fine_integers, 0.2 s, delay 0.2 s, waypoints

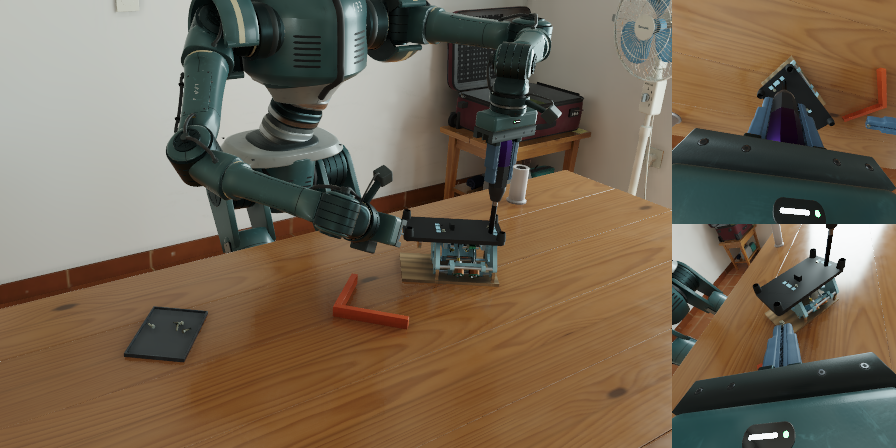R 484 -103 128, -33 82 -46, 92 38 2, 2. L 517 113 211, -1 0 -100, 1 -100 0, 32. Base. Camera 1435 -905 688, -74 53 -40, 57 82 4
48440,-10310,12845,-11745,-17871,-7398,181,51671,11307,21134,-31403,-125,96,3196,0,0,0

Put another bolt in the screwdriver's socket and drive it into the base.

49402,-3460,12802,-11312,-16873,-7810,0,51765,11302,20516,-31405,-201,60,15,-31,34,-2
